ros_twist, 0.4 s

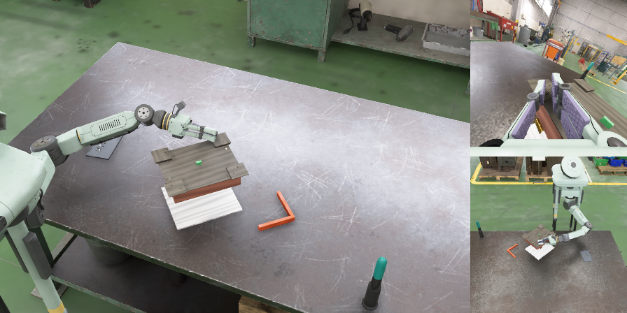R 801 -339 214, 14 -98 -14, -91 -18 37, 11. Base. Camera -465 -984 1448, 66 29 -69, 39 -92 -1

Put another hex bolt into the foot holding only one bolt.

twist: {linear: {x: -0.003, y: 0.036, z: 0.045}, angular: {x: 0.10, y: 0.05, z: 0.00}}
gripper: {position: 0.000}
cmd_vel: {linear: {x: 0.000, y: 0.000}, angular: {z: 0.000}}
